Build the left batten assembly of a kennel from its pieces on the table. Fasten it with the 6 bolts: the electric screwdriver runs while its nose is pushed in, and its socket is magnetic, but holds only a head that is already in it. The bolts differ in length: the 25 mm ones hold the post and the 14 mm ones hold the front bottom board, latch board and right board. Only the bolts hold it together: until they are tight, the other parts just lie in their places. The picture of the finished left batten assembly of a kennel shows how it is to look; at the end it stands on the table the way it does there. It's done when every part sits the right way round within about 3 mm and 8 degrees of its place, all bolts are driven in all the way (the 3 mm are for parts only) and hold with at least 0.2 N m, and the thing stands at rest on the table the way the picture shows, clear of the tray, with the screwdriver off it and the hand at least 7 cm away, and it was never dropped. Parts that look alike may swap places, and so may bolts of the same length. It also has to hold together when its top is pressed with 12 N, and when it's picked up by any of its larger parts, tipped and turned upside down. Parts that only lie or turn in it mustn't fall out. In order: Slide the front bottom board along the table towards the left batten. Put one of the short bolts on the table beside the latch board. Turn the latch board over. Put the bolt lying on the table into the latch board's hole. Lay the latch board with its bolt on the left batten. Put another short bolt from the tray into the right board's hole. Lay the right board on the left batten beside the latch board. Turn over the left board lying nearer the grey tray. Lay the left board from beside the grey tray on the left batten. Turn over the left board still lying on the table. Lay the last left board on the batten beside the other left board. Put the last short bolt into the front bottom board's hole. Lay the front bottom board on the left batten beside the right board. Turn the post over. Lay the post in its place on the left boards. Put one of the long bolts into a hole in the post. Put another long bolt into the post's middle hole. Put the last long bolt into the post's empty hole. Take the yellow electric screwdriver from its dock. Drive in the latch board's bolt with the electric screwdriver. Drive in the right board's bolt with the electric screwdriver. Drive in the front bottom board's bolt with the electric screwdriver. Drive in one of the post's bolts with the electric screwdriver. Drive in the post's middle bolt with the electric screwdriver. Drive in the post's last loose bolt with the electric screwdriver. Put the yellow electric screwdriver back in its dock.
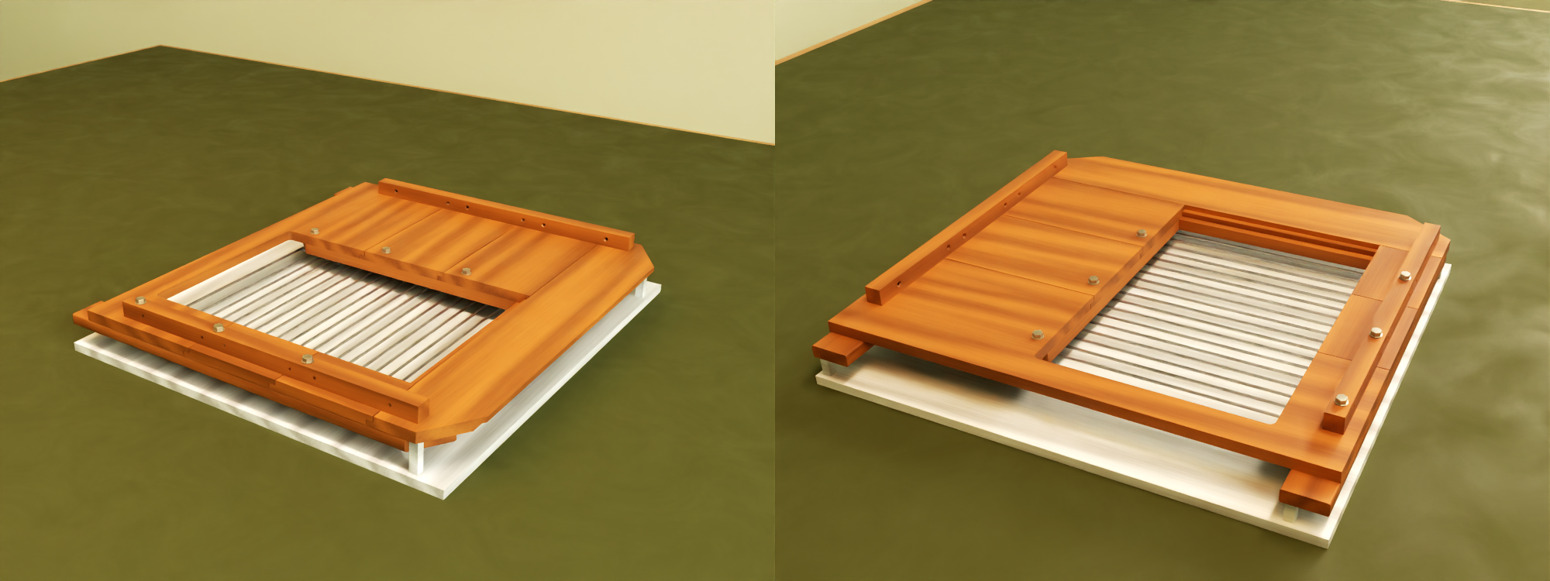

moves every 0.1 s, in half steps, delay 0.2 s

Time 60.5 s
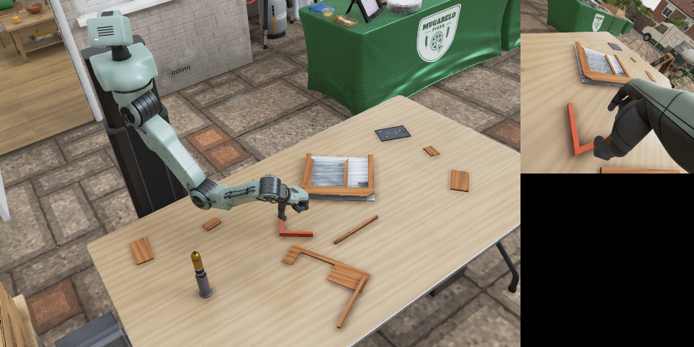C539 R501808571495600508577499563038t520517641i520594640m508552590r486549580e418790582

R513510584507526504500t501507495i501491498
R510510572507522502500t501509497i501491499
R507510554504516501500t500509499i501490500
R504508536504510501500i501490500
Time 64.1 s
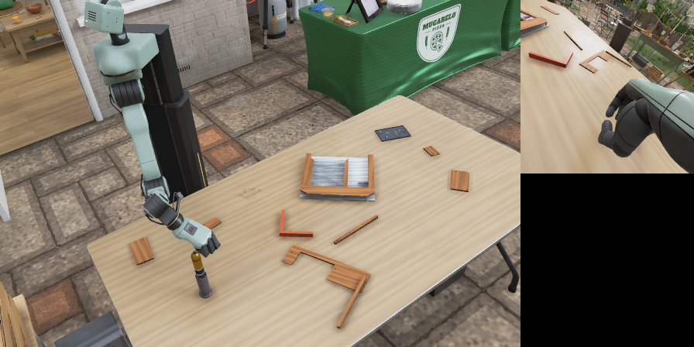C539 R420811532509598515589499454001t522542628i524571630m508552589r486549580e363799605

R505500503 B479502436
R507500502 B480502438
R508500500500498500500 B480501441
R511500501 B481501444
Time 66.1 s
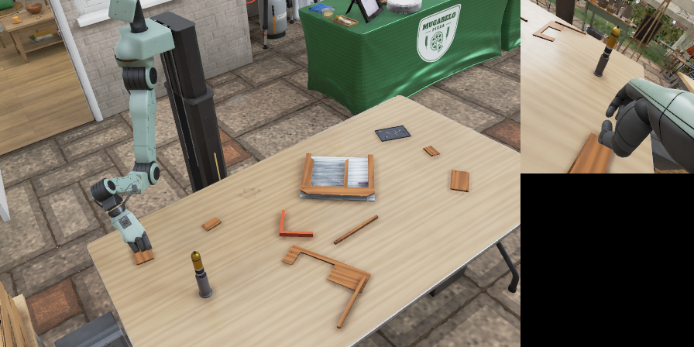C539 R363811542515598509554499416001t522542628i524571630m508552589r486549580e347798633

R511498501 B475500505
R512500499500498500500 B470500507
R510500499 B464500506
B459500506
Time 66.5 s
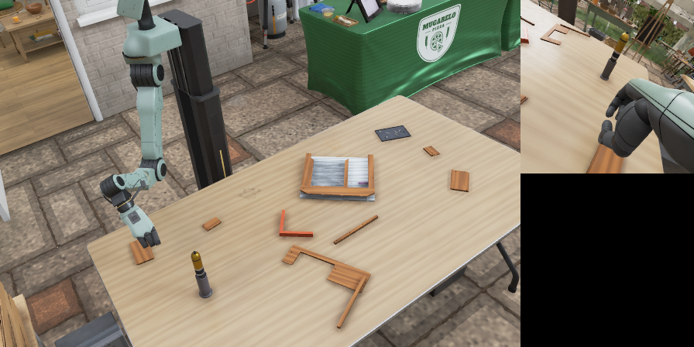C539 R369811546515598509555499416001t522542628i524571630m508552589r486549580e354798638

B455500506
B451499506
B447499506
R499500502 B444499504
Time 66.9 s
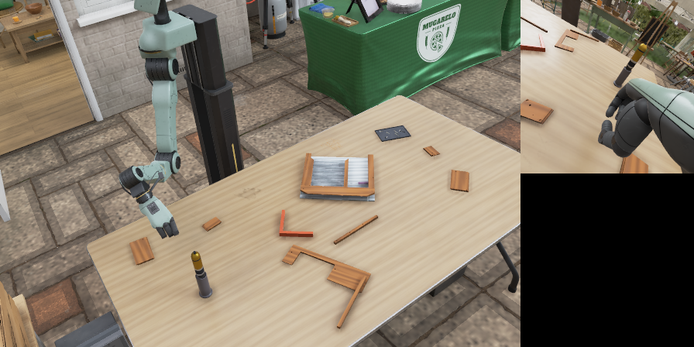C539 R387811559515598509555499417001t522542628i524571630m508552589r486549580e368798649

R497500503 B441499503
R495500504 B439499503
R496500501 B437499503
R498500501 B436499502
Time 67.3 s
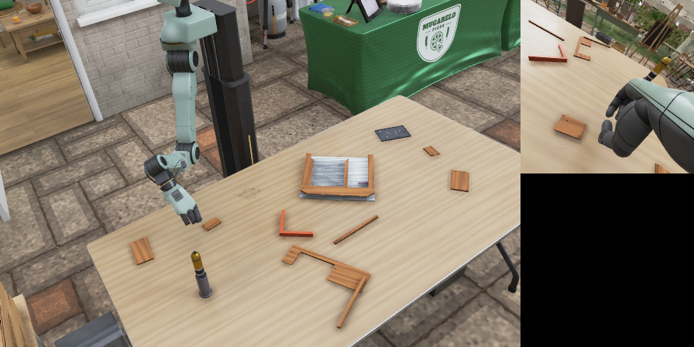C539 R408811574515598509556499417001t522542628i524571630m508552589r486549580e388798664

R496500501 B436499501
R494500502500502500500 B436499500
B437499499
R496500499 B438499499
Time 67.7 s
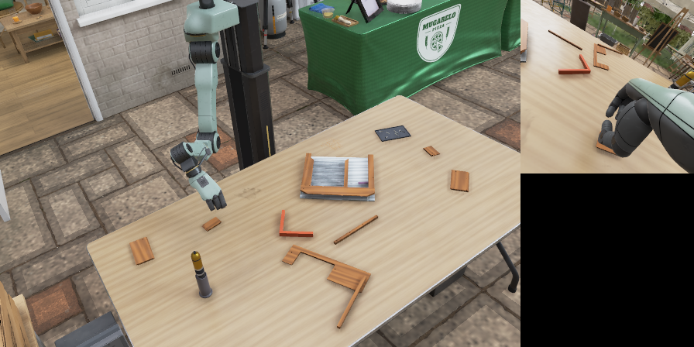C539 R430811592515598509556499417001t522542628i524571630m508552589r486549580e411798681

B440499498
B442499498
R498498501 B445499498
B448500498
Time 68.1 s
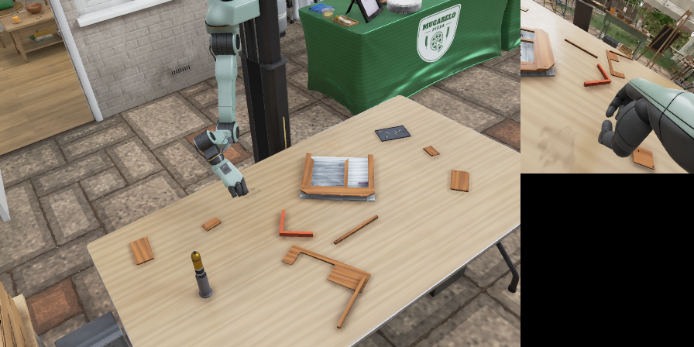C539 R451811609515598509556499417001t522542628i524571630m508552589r486549580e432798698

B452500498
B457500500
R502502499 B462500500
R503502497 B467500500
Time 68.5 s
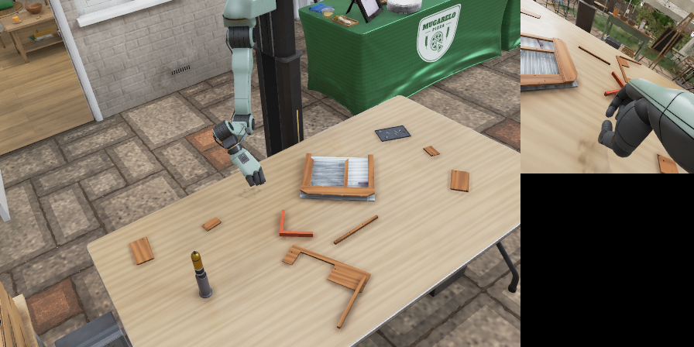C539 R467811622515598509556499417001t522542628i524571630m508552589r486549580e450798713

B472500500
B477500500
B483500500
B489500500
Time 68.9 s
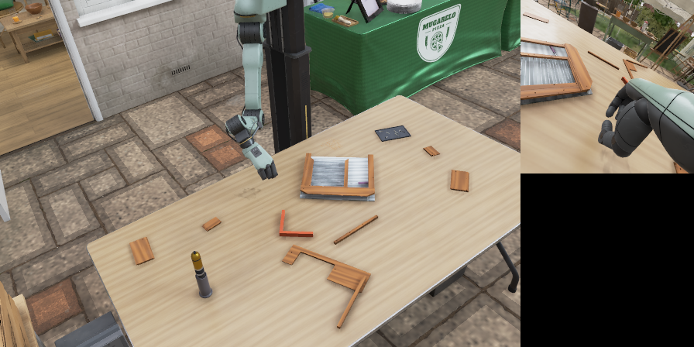C539 R480811631515598509556499417001t522542628i524571630m508552589r486549580e462798722

hold
R500500500 B500500502
R504500499 B502500507
R515500500500496500500 B502500514
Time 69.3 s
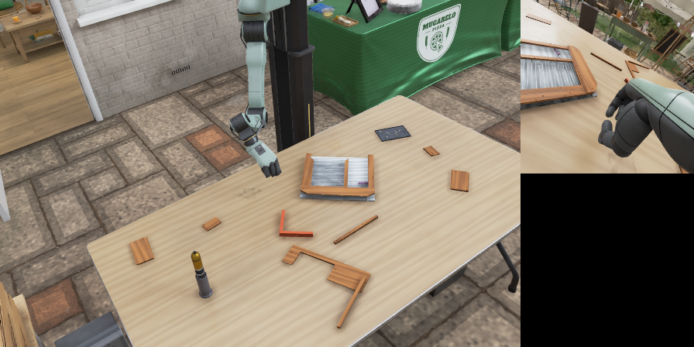C539 R483811634515598509556499417001t522542628i524571630m508552589r486549580e467798725

R525500499 B503500519
R527500499500496500500 B505500524
R525500499500494500500 B506500529
R523500500500494500500 B507500535
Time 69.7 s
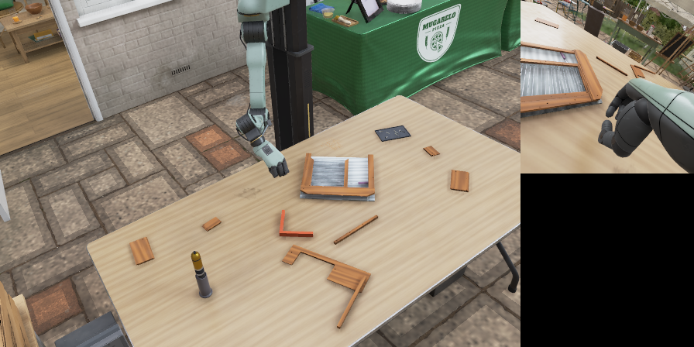C539 R493811633515598510561499421001t522542628i524571630m508552589r486549580e469798724

R523500502500496500500 B508500539
R524500504500496500500 B509500544
R522500504500496500500 B510500548
R519500503500496500500 B511500552
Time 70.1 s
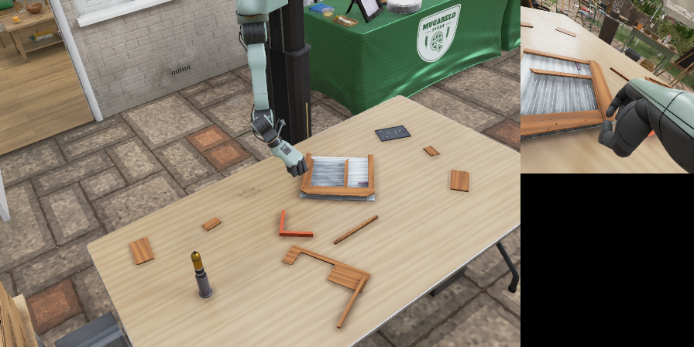C539 R509811633513598512571499429001t522542628i524571630m508552589r486549580e475798719

R518500503499496498500 B511500555
R516500506499496498500 B512500559
R516500506 B512500562
R514500504500498500500 B513500565
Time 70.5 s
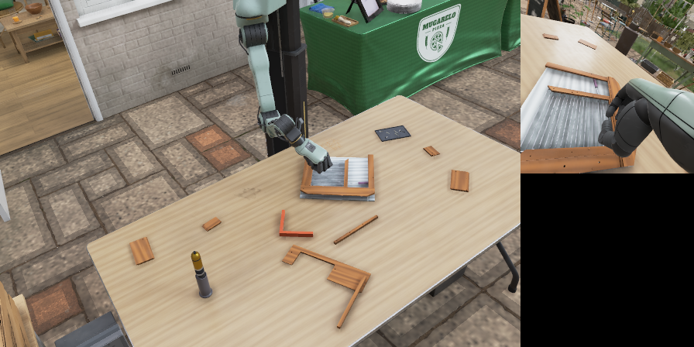C539 R537811637511598514584499446001t522542628i524571630m508552589r486549580e483798715

R512500505 B514500567
R510498506500498500500 B514501568
R508498506 B514501570
R505500505498498501500 B514501570
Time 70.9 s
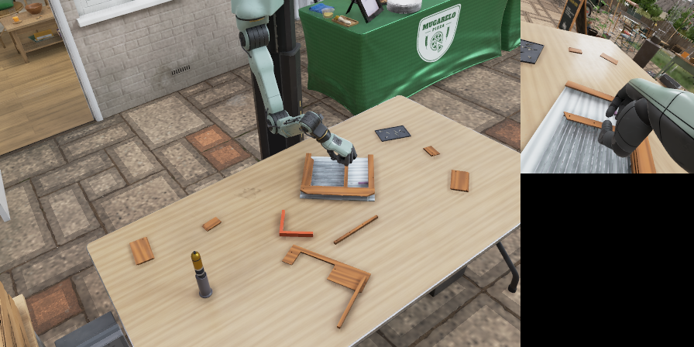C539 R563811646507598516594499465001t522542628i524571630m508552589r486549580e493798711

R503500503 B514501570
B514501569
R499500498 B514501568
B514501567
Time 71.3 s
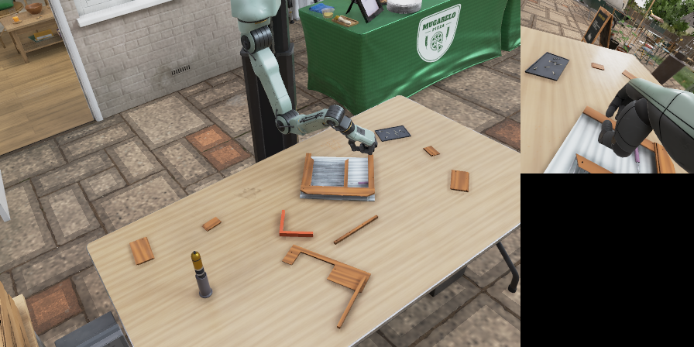C539 R587811662503599517599499487001t522542628i524571630m508552589r486549580e505798709

R497500497 B513501565
R496500495 B512501563
R494498493502502499500 B512501560
R493498490500504500500 B512501556
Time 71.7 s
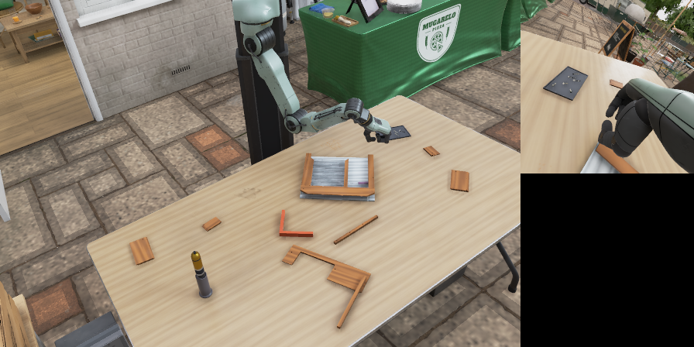C539 R603811677500599517600499505001t522542628i524571630m508552589r486549580e515798710

R492500486500504500500 B511501553
R492500486 B510500549
R492500488500502500500 B509500545
R493500483500504500500 B508500541
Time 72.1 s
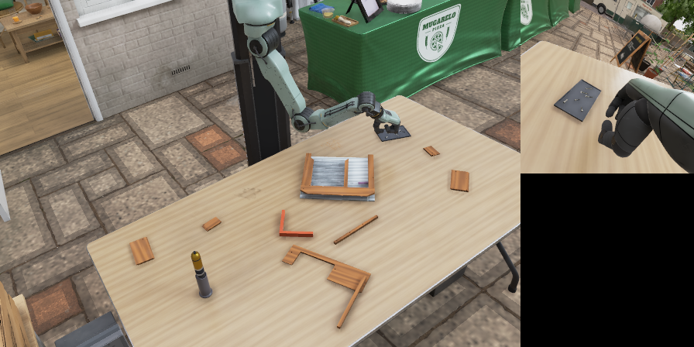C539 R615811693498598517598499521001t522542628i524571630m508552589r486549580e523798711

R493500481500504500500 B508500536
R492500479500504500500 B507500530
R492500479500504500500 B505500525
R492500479500506500500 B504500520
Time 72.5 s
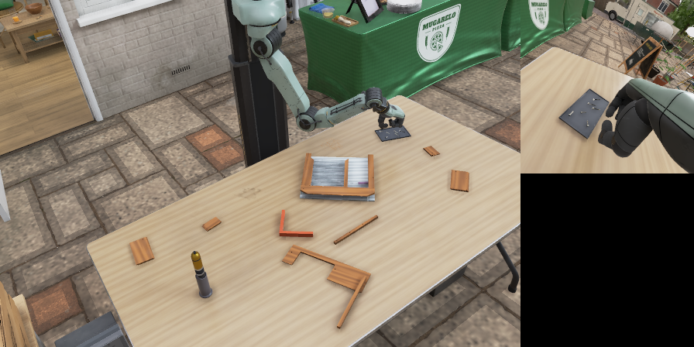C539 R622811704496598517595499532001t522542628i524571630m508552589r486549580e529798712

R492500477 B503500515
R491500475500504500500 B502500509
R491500475500506500500
R492500477500506500500
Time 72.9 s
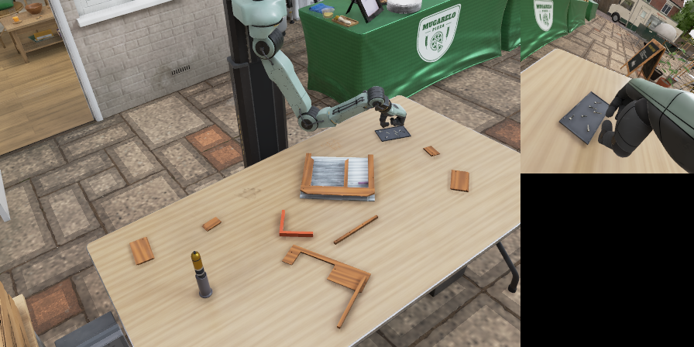C539 R624811705495598517594499534001t522542628i524571630m508552589r486549580e531798712

R493500483
R495500489500502500500
R498500494
hold
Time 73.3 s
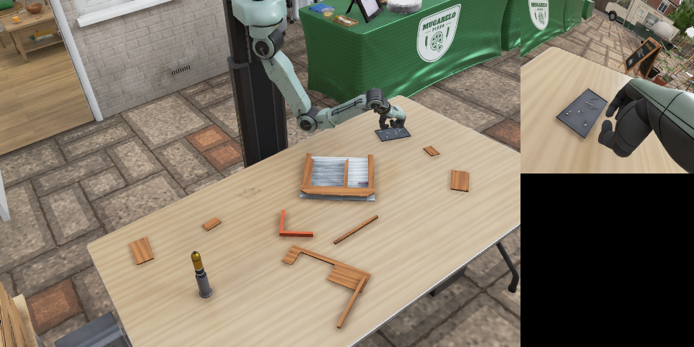C539 R623811701496598517595498531001t522542628i524571630m508552589r486549580e530798711

hold
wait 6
R506502498
R518504497
R534512497
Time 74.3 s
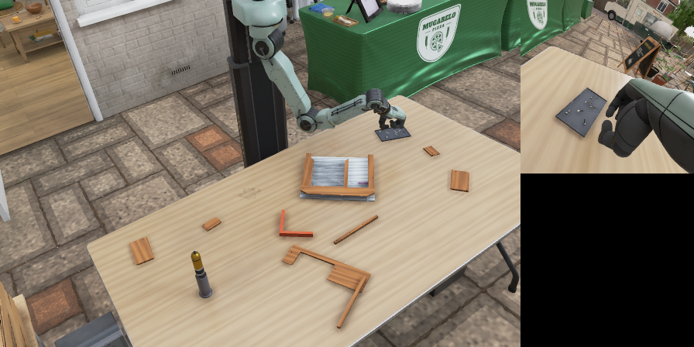C539 R622811701496598517595498530001t522542628i524571630m508552589r486549580e530798710

R554520491
R564526491500498500500
R566530490
R556526493
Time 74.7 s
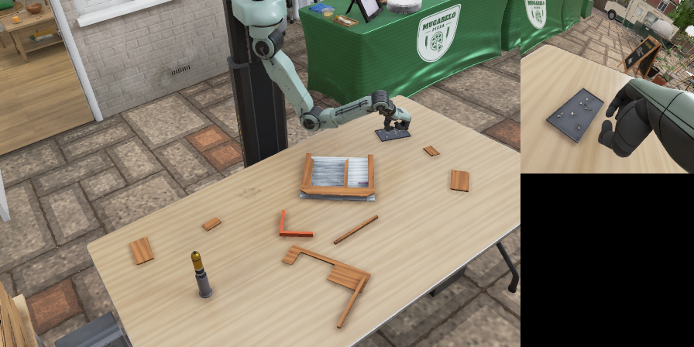C539 R630814700496598518595499530001t522542628i524571630m508552589r486549580e535796709

R538520494
R520512497
R508504498
hold
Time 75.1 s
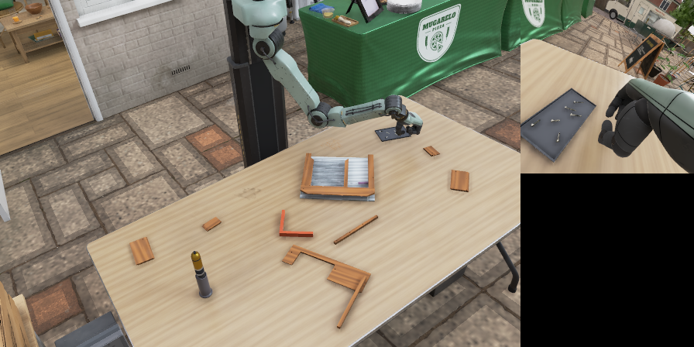C539 R641819698494598518595500531001t522542628i524571630m508552589r486549580e543791707

hold
hold
hold
hold
hold
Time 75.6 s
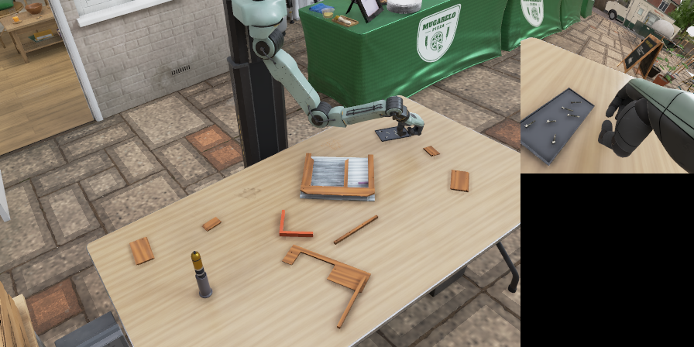C539 R643821698496598517595499531001t522542628i524571630m508552589r486549580e543790707

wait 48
R499500502
R497498503500506500500
R493498506498516501500
R489498511498526501500
R483498515500536500500
R480498518500546500500
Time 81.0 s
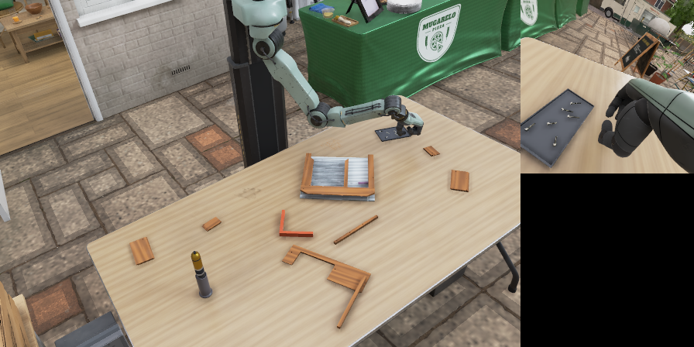C539 R642820698497598517597499525001t522542628i524571630m508552589r486549580e541792708

R477498521500550500500i500501500
R475500523501552502500
R478500525501552502500t500499500i500502500
R478502525499552502500i500501500
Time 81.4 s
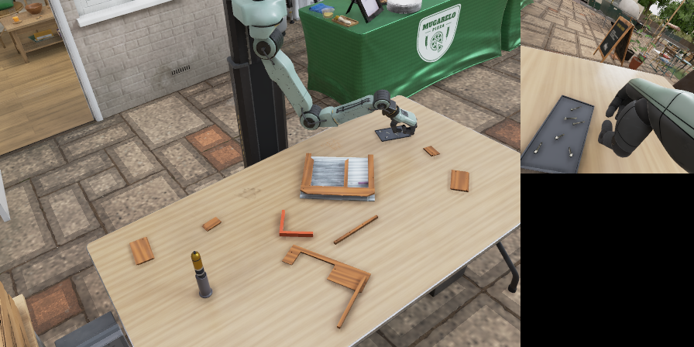C539 R638820702502598518600499493001t522542628i524571631m508552589r486549580e532799716

R477502523499552502500t500498500i500501500
R477502523501554502500
R476504525501554502500
R476506525501552502500
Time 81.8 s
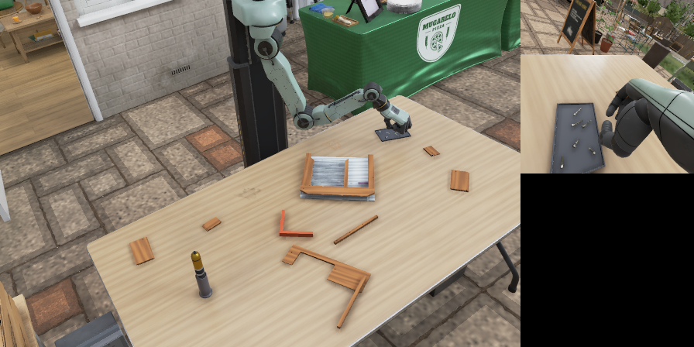C539 R633820707508598516589500454002t522541628i524572631m508552589r486549580e524803724

R478506525499552502500
R478506525499552502500
R478508525501552502500
R477510523501552504500
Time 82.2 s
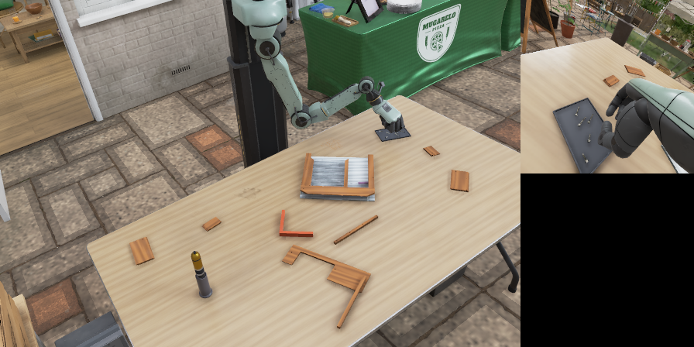C539 R628821712514598512562501422003t522540628i524573631m508552589r486549580e521804729

R479512522501550504500
R483518521501542502500
R488524516501532502500
R492526508501520504500
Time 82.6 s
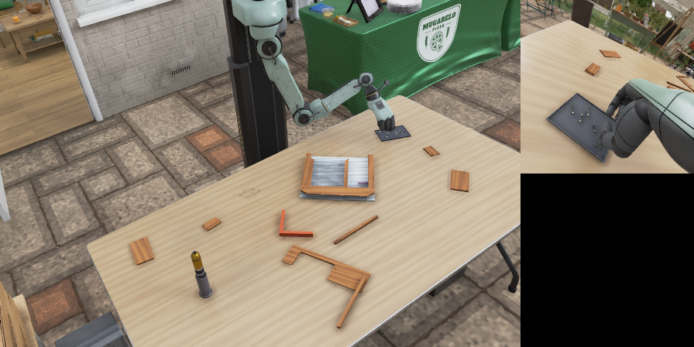C539 R623823717517598506527501404004t522540628i524573631m508552589r486549580e523803734

R495524505501510502500
R497520503
R498514501
hold
